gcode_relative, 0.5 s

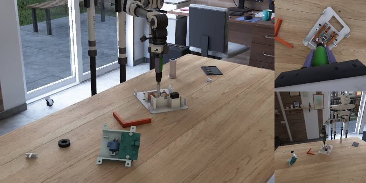R 656 -530 181, 1 0 -100, -35 94 0, 35. Base. Camera 1671 -1985 779, -57 73 -37, 79 62 0

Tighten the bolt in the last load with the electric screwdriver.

G91 G1 X0.0 Y0.2 Z-1.5 A0.0 B0.0 C0.0 S24.6
